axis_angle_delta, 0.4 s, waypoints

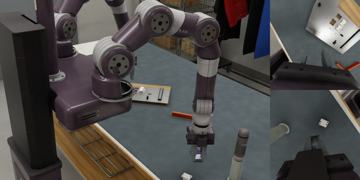R 370 -288 74, 3 -1 -100, -80 60 -3, 23. L 454 306 152, 0 -1 -100, 93 -37 0, 46. Base. Camera -416 -932 845, 54 71 -45, 81 -59 2

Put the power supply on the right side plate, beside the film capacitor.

right position: 2.1 3.6 -0.1; rotation: -0.03 -0.16 0.99 28.2; gripper: 1.7
left position: 0.0 0.0 0.0
base: 0.0 0.0 0.0
